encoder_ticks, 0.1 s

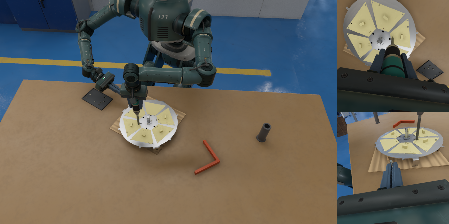R joints 43 45 -67 98 -50 46 -89, 405 -27 77, -8 95 -30, 99 11 8, 2. L joints 91 37 -85 92 -89 96 80, 497 166 189, 1 0 -100, 42 -91 0, 36. Torso joints 342. Base. Camera 1065 728 1173, -50 -34 -80, -56 83 0
2532,2561,1289,3164,1479,2574,1037,2,3086,2469,1085,3096,1036,3138,2962,36,342,0,0,2048

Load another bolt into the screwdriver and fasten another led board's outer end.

2506,2550,1304,3154,1522,2576,1040,0,3082,2469,1082,3096,1035,3135,2959,22,342,0,0,2048
